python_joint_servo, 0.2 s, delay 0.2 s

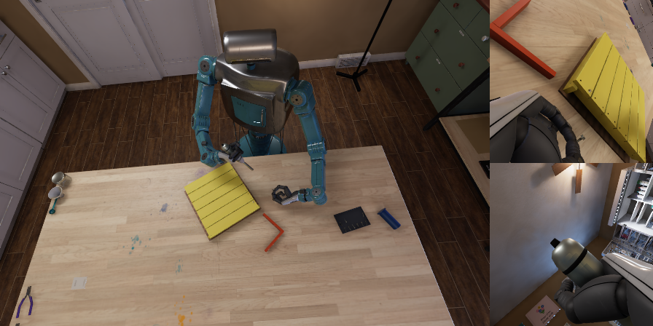R joints 48 4 -45 81 150 -56 -6, 410 105 323, -75 48 44, 64 68 35, 0, tips 35 63 103, 20 37 69, 6 36 68. L joints 22 31 13 83 89 -98 40, 455 283 74, -31 -94 -12, -73 16 66, 0, tips 18 -41 106, 19 -53 107, 6 -45 63. Torso joints 233. Base. Camera 850 386 1157, -38 -25 -89, -44 90 -6
right.servo_j([0.833, 0.065, -0.794, 1.421, 2.624, -0.984, -0.097])
right.gripper.move(0.000)
right.move_thumb(0.035, 0.063, 0.103)
right.move_index(0.020, 0.037, 0.069)
right.move_middle(0.006, 0.036, 0.068)
left.servo_j([0.387, 0.540, 0.232, 1.443, 1.545, -1.708, 0.702])
left.gripper.move(0.000)
left.move_thumb(0.018, -0.041, 0.106)
left.move_index(0.019, -0.053, 0.107)
left.move_middle(0.006, -0.045, 0.063)
torso.move(0.233)
base.move(0.000, 0.000, 0.000)

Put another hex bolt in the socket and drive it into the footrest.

right.servo_j([0.832, 0.078, -0.791, 1.298, 2.682, -1.287, -0.179])
right.move_thumb(0.035, 0.065, 0.102)
right.move_index(0.021, 0.045, 0.057)
right.move_middle(0.006, 0.046, 0.056)
left.servo_j([0.417, 0.391, 0.111, 1.384, 1.749, -1.763, 0.506])
left.move_thumb(0.019, -0.045, 0.103)
left.move_index(0.019, -0.050, 0.105)
